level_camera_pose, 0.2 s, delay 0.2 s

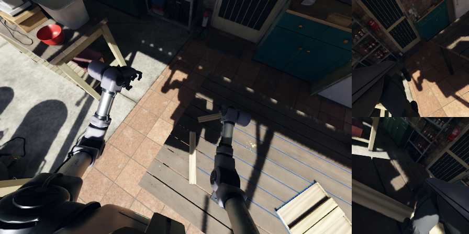R 312 795 330, 0 100 0, -3 0 100, 30, tips 16 15 108, 24 77 110, 5 44 74, -11 40 66, -27 37 59. L -233 598 436, 0 100 0, -49 0 -87, 30, tips 15 -16 109, 24 -77 110, 5 -44 74, -11 -40 66, -27 -38 60. Base. Head 20 69. Camera 1586, 0 93 36, 100 0 0
R578699333500600500497500600030t500500500i500500500m500500500r500500500l500500500 L442649359500600500451500413030t500500500i500500500m500500500r500500500l500500500 B500500500 E500500

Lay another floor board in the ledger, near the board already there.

R578704332500600500495500600030 Ll500499500
